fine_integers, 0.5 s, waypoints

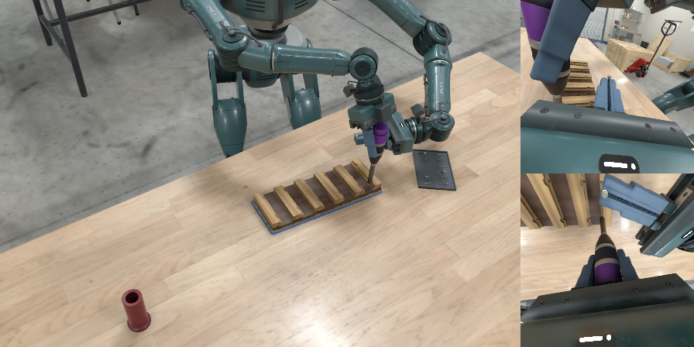R 572 141 144, 36 19 -91, -46 89 0, 36. L 493 127 110, -8 -99 -8, -100 8 0, 2. Base. Camera 1403 -338 949, -70 16 -70, 22 98 1
57246,14057,14448,-6451,26515,1386,3625,49284,12742,10986,12072,-13078,11153,236,0,0,0

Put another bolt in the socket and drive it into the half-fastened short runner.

57416,14010,13982,-6431,26495,1360,0,49316,12828,10853,12089,-13043,11137,615,-4,42,-4
